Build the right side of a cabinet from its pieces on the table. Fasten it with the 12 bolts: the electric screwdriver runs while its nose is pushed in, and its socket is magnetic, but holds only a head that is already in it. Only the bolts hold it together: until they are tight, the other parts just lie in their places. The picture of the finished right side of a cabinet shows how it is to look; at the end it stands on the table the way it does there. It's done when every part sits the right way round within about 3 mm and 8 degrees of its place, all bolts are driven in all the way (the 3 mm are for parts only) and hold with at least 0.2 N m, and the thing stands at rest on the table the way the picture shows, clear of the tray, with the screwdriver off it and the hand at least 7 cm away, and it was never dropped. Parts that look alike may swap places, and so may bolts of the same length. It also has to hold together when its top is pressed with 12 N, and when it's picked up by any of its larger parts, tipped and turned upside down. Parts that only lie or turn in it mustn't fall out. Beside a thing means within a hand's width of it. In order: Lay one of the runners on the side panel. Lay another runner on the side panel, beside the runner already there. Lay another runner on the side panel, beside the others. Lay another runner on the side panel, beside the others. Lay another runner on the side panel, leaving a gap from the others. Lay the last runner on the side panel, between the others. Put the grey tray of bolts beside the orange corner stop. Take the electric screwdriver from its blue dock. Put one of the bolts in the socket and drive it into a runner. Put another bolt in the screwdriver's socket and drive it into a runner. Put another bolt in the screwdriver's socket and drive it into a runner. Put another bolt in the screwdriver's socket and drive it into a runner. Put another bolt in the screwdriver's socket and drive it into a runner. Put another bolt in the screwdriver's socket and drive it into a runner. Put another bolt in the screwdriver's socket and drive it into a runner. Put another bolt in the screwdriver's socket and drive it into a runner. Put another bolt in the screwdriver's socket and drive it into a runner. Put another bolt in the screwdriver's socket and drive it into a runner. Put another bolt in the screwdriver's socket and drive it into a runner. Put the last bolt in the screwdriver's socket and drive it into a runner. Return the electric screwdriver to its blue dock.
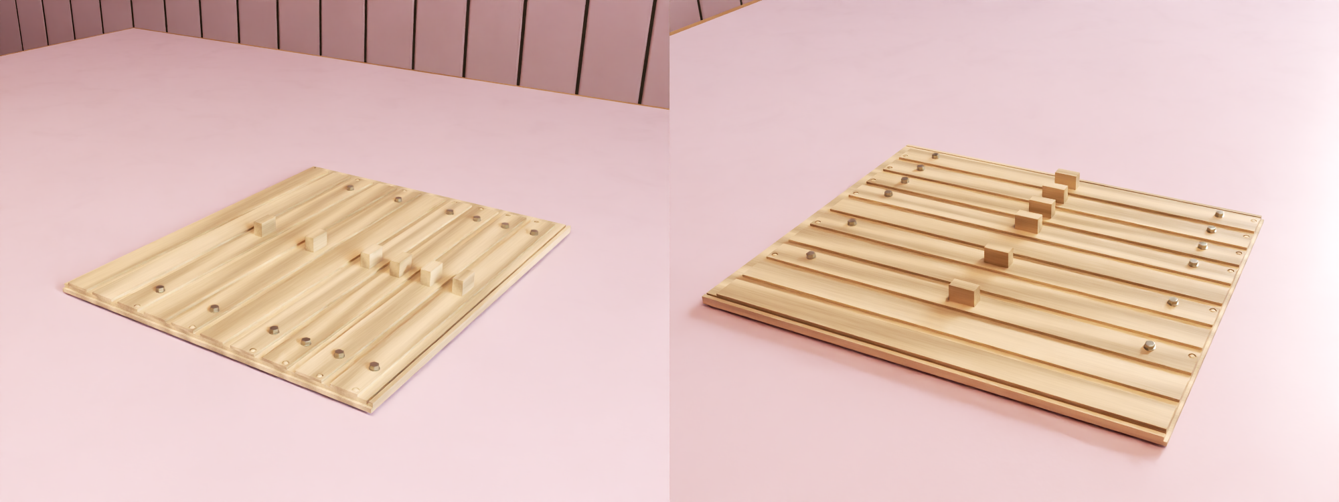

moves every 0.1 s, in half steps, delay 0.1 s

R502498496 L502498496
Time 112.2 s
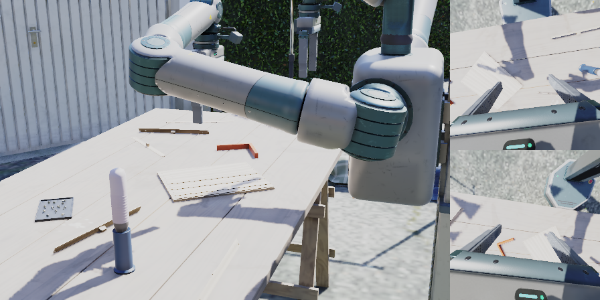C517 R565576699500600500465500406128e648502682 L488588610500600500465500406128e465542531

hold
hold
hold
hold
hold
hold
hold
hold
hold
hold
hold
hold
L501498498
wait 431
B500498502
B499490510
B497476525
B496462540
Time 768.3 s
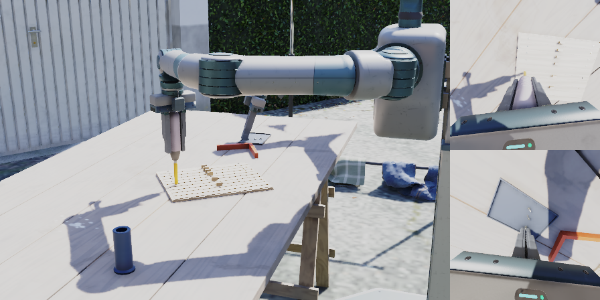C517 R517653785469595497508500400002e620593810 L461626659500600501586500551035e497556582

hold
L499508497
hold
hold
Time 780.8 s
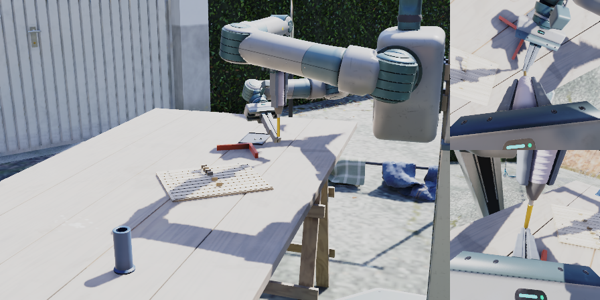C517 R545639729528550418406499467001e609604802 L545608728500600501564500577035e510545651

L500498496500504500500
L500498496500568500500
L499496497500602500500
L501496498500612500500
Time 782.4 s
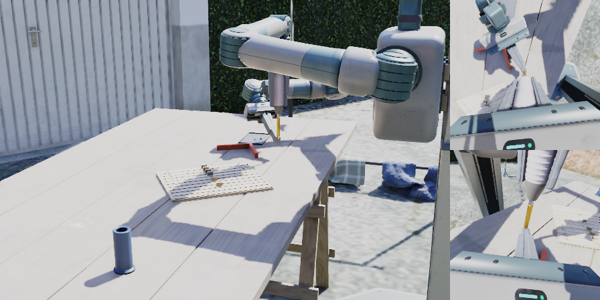C517 R545639729528550418406499467000e609604802 L545608728501600500600499504035e510548651

hold
hold
R502500496503500499514
R502500496503500499510
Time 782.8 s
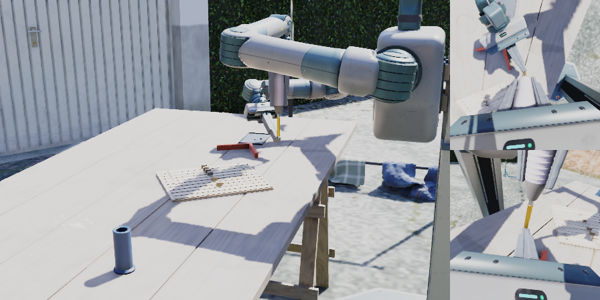C517 R545639729528550418406499467000e609604802 L545608728501600500600499505035e510548651

hold
R501498498500500500500
hold
hold
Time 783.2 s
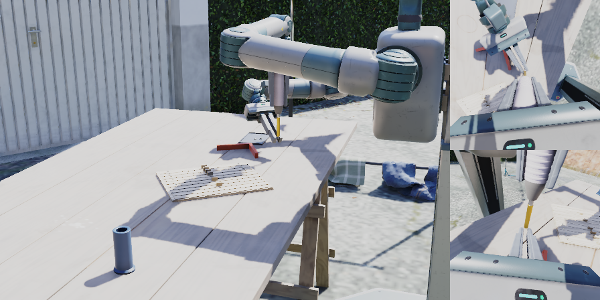C517 R545639729528551419406500467010e609604802 L545608728500600501600500505035e510548651

hold
hold
hold
hold
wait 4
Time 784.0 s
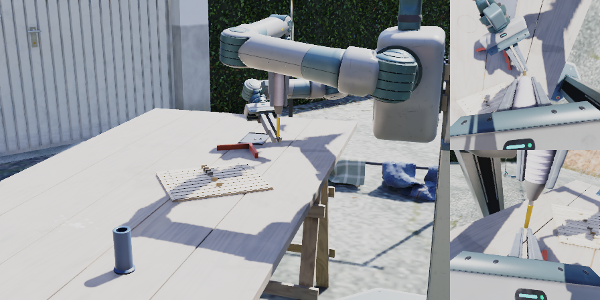C517 R545639729528550418406500467010e609604802 L545608728500600501600500505035e510548651

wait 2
L504492497
L502488496
L502482496
L500478496
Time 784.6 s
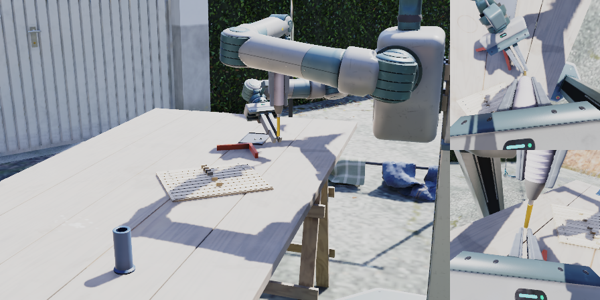C517 R545639729528550418406500467010e609604802 L545607728500600501600500505035e510547651

L500476496
L500478496
L502482496
hold
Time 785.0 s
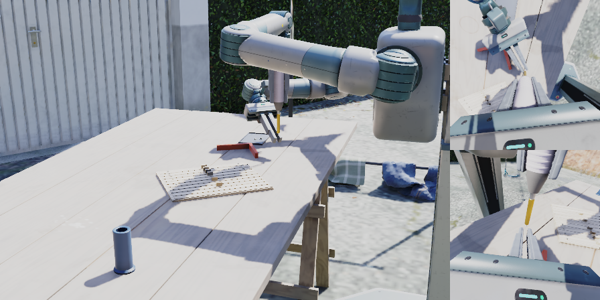C517 R545639729528550418406500467010e609604802 L545604728500600501600500505035e510546651

hold
hold
hold
R502498496
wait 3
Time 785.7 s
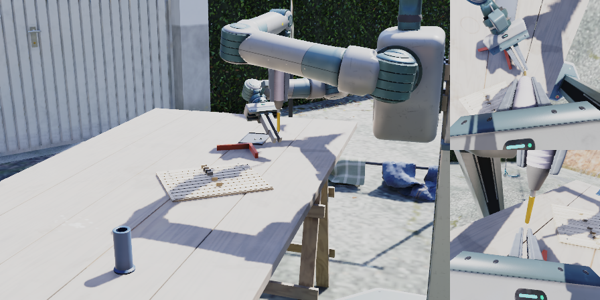C517 R545639729528550418406500467010e609604802 L545603728500600501600500505035e510545651

hold
hold
hold
hold
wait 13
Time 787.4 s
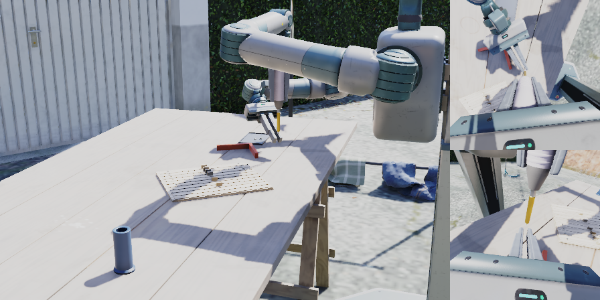C517 R545639729528550418406500467010e609604802 L545603728500600501600500505035e510545651

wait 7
R501498498
R500498500 L501494498
R499498506 L500492496
R495498520 L498488490500498500500
R491500536500500504500 L495486479500496500500
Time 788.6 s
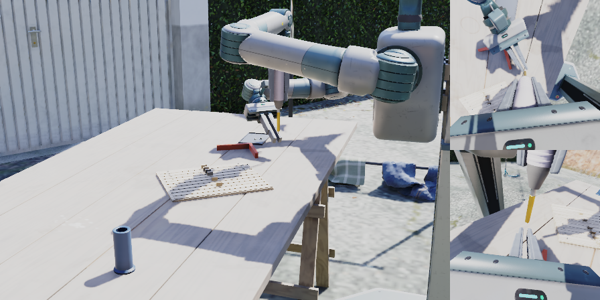C517 R544639730528550418406500467010e609604802 L545603728500600501600500505035e510545651

R486500551502496514500e496484503 L484490461500490500500
R481504560503490530503 L475498438500484500500
R481506566506482555500 L462510414500478500500
R480512568510474574495 L454520399498476499500
